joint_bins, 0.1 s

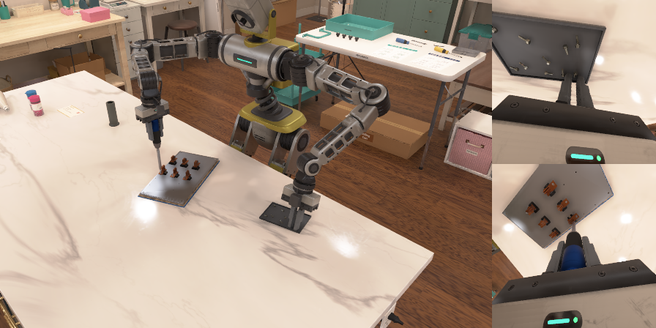R joints 90 31 -91 92 -90 89 -25, 471 -110 938, 0 1 -100, 100 -5 0, 31. L joints 73 87 -107 106 -113 42 -146, 375 452 777, 31 3 -95, -8 100 0, 11. Torso joints 394. Base. Camera 1246 1035 1683, -62 -56 -54, -67 74 0

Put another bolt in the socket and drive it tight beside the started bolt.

128 128 128 129 128 128 128 0 128 128 128 128 128 128 128 0 128 128 128 128
